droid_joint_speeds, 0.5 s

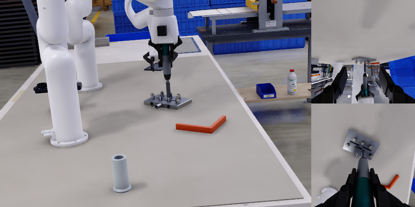R joints 17 0 23 121 0 60 -36, 415 -38 204, -1 -1 -100, 97 -24 0, 30. L joints 18 7 -37 144 57 67 30, 403 280 88, -1 -77 -64, 100 -1 0, 70. Camera 347 -1870 588, 1 95 -30, 100 -3 -7

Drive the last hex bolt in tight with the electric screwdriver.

[0.00, -0.03, 0.00, -0.06, 0.01, 0.09, -0.01, 1.00, 0.00, 0.00, 0.00, 0.00, 0.00, 0.00, 0.00, 0.21]
